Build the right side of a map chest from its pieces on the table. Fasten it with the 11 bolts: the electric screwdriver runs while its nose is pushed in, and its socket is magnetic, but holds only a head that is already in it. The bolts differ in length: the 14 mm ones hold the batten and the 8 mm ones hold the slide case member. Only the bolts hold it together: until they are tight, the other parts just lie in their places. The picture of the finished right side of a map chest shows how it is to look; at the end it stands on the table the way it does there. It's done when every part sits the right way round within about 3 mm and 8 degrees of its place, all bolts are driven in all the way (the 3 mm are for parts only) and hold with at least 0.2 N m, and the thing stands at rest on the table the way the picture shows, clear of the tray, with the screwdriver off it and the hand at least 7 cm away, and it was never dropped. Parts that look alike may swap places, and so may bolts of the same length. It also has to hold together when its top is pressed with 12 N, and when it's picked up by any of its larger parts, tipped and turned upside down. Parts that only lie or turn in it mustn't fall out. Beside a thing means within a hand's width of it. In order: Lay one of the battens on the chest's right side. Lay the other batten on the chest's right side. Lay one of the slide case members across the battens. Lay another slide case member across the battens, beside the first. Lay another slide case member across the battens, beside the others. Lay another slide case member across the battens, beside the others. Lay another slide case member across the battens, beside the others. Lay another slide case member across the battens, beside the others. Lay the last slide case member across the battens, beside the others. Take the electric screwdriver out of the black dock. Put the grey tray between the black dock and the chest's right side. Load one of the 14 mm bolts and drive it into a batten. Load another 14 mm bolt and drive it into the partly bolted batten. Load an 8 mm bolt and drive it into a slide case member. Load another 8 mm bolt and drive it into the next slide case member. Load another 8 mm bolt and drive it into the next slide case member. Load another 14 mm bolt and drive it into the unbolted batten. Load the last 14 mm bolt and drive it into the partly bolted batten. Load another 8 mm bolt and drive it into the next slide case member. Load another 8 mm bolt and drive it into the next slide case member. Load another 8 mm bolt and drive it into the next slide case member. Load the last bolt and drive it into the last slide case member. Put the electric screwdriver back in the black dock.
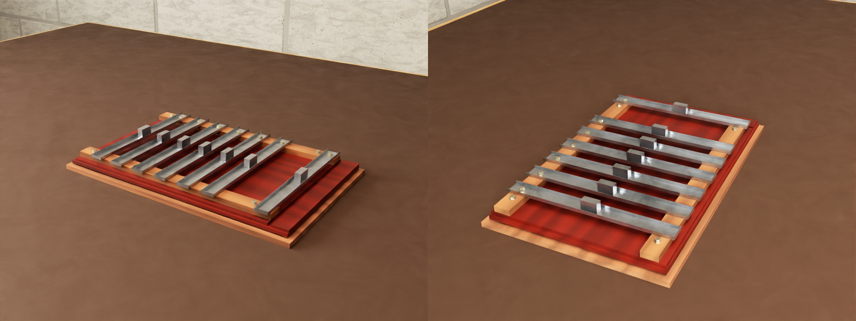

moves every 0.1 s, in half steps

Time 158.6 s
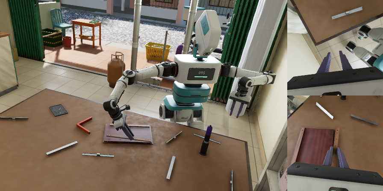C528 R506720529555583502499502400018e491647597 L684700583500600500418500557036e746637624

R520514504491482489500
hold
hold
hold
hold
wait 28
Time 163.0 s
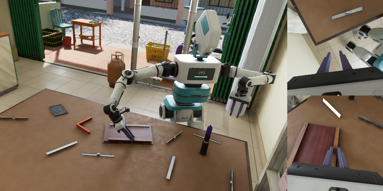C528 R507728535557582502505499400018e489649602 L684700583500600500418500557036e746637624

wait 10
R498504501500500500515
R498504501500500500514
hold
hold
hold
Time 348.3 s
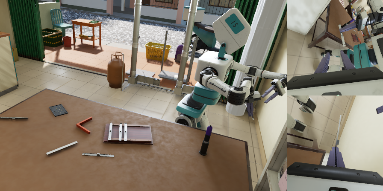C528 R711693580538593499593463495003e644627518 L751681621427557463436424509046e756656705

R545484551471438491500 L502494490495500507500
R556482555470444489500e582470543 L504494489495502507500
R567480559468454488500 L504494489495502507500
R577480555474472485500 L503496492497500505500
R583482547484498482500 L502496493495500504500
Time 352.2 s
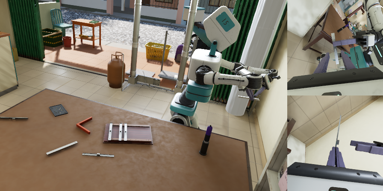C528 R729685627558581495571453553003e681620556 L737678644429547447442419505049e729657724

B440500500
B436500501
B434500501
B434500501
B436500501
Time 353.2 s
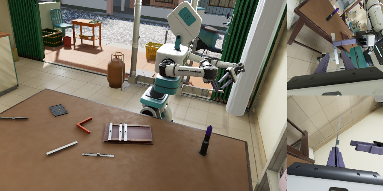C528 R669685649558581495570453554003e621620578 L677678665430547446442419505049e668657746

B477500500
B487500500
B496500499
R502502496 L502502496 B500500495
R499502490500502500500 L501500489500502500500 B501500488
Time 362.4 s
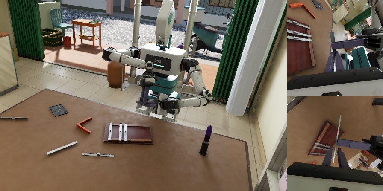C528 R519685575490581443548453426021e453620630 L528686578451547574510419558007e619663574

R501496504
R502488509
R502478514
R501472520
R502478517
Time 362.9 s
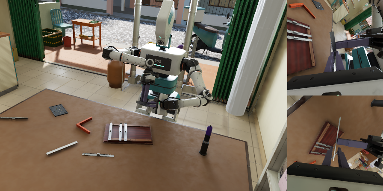C528 R519680578490581442548453426021e453618631 L528686578451547574510419558007e619663574

R501490507
hold
hold
hold
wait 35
R502490509 L502498496
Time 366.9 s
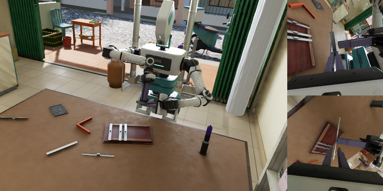C528 R519679579490581443548453426021e453617631 L528686578451547574510419558007e619663574

R504474520 L505494490
R495468534503508495500 L511490485498502501500
R480474544507520486500 L514490480497502500500
R465496549510532478500 L503504476481510506500
R453522546513540473500 L486528475459522514500
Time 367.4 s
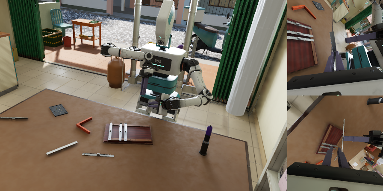C528 R516674589491584447533453418021e448615636 L530685574453550572513423562007e618661573

R446534544515546471500 L473544475448532519500
R445534543516550473500 L469548477445536519500
R446532542517550474500 L468548478445540516500
R448532540519550476500 L469548479445542513500
R446532542519550479500 L470548478448544511500
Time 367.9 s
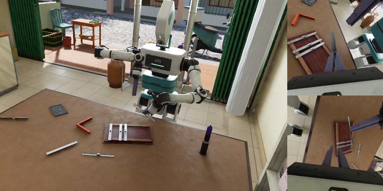C528 R501683600494593465480464409021e434624648 L522698567466576555549465580007e607658571

R446532542517552480500 L471548475450548509500
R445534540517554483500e466518556 L469546474453550507500
R443534541518554484500 L469544477454552502500
R443532541518552487500 L470542478456554498500
R443532541519552489500 L470540478458554497500
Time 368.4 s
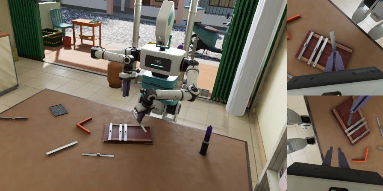C528 R486692612497598483433485427021e425630664 L513710561483594529585499553007e594655571

R448532540519552491500 L472540477462554493500
R453530538519548494500 L473540475465554490500
R459526533515540495500 L477534480470548489500
R468520528511532498500 L483528486478538490500
R480512517507520499500 L488516489486524493500
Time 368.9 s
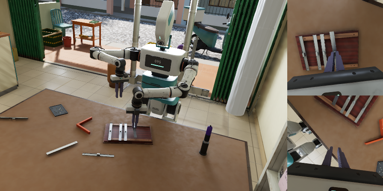C528 R474699621500600498409499460021e421634675 L507720556499600505600501509007e579652574

R492504507503508500500
hold
L500500500
hold
hold
hold
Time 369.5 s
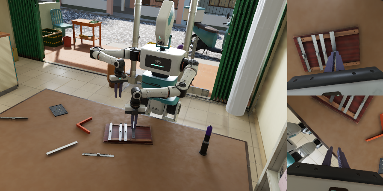C528 R473700622500600500407499463021e421635676 L506721555500600502600500505007e578652575

hold
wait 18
L497502500
L490508501
L486516502
L480522501497500500500
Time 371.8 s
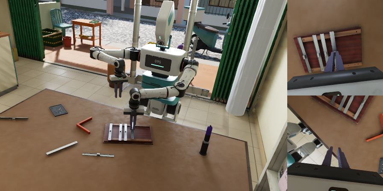C528 R473700622500600500407499463021e421635676 L504723555500600502600500505007e576652576

L480522501
L489520502
L497516500
L499512498
L499508498
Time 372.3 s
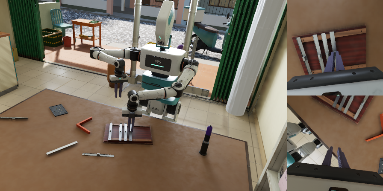C528 R473700622500600500407499463021e421635676 L501727555500600501600500505007e572654578

hold
hold
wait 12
L500506500501500502508
hold
L502504499500500500500
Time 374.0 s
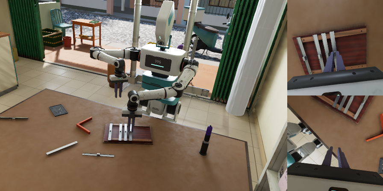C528 R473700622500600500407499463021e421635676 L501727555500600501600500505010e573654578

hold
hold
L500500500
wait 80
R487502506501508502503 L500498500
R459506520504530502500 L500492500
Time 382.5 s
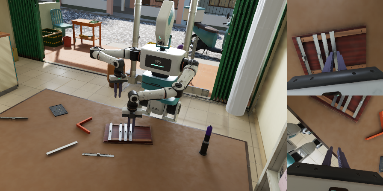C528 R471700623499600501405499468021e421635677 L502727555500600501600500505015e573654578

R431508533505550503507 L500480500
R415506545504564505500 L500468500
R407506549505570506511 L507458502500494500500
R404510549507570508500 L524454506500482500500
R404512549505570509510 L542458511500468500500
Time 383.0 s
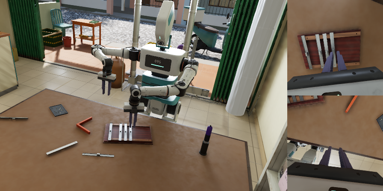C528 R449702634497600506403496523032e419636698 L504718556500600501599500511015e577650575

R406512550506570510500 L558470518502454499500
R406512550505570512504 L568478523502446499500
R404510551503570513500 L569482525502444499500
R404508551503570513504 L570484526502444499500
R403506550505568515500 L572486528502444499500
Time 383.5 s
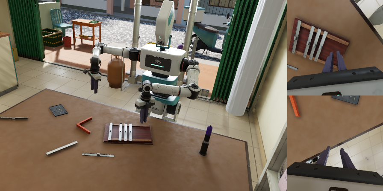C528 R420705650494599514445485582044e422636715 L523711562499600500580501561015e596651569

R403506550503568516504 L573486526502444499500
R403508550502570517500 L575484525502444499500
R403510550502570517504 L575486525502444499500e568512505
R406508547502568517500 L571486523502444499500
R407508546500566518504 L569486525502444499500
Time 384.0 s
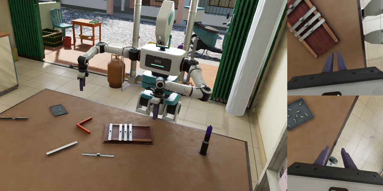C528 R394708663491597521510480598056e424635720 L543707569499600499538501593015e616653570

R402508546500568521500 L570484526502444499500e566480506
R399510545500568521504 L570482526502444499500
R402512546500566521500 L569482525502444499500
R405510546500566524503 L569484525502446499500e565484520
R406508547498564525500 L566486525502450499500
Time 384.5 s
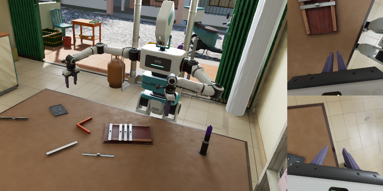C528 R367710677488595527570489570063e423636717 L563702575499600499486501599015e635649573

R413508544498558523503 L558486521502456499500
R430508535499548520500 L546490516502466499500
R452506524499534514500 L532494509502476499500
R477502510499516508500 L515498505
L504500502
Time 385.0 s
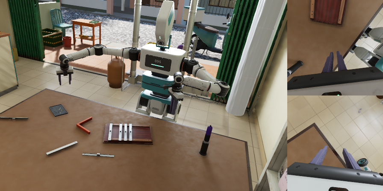C528 R353712684486594530590499543066e421638710 L572700579500600499464501593015e645646578

hold
L500500500500500500500
R500500500
B500500501
R499500493500498500500 L503500500 B500500506
R500500479500496500500 L508500501500496500500 B500500514
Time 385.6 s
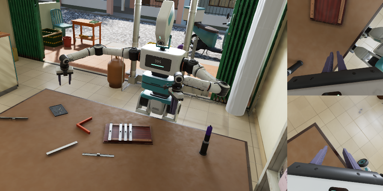C528 R353712682485594530590500544066e421638709 L573700579500600499463501593015e646646579

R501500462500494500500 L518500503500494500500 B500500523
R502500451500494500500 L525500505500494500500 B500500532
R504500446500492500500 L527500506500492500500 B500500540
R507500447501492502500 L527500506500492500500 B500500548
R508498451501492502500 L525500507500494500500 B500500555
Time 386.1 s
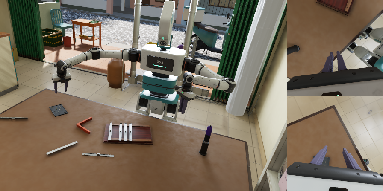C528 R357712643480594527579500561066e418639683 L592700584500600499445501584015e665645596

R509498452500494500500 L523502509500494500500 B500500561
R511500458500494500500 L521502509500494500500 B500500567
R513500463500494500500 L516500510500494500500 B500500571
R512500468498496501500 L514500509502494499500 B500500575
R512500474498496501500 L512500508 B500500578
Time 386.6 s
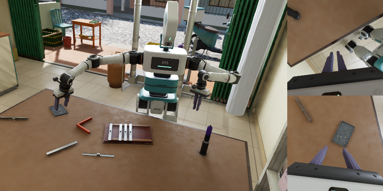C528 R378712582472594519557500582066e425640639 L620700599500600499422501562015e686644633

R511500480 L509500508500498500500 B500500580
R509498486500498500500 L505500506 B500500581
R505498493500498500500 L504500505500498500500 B500500580
B500500579
R497502503 L499500498 B500500577
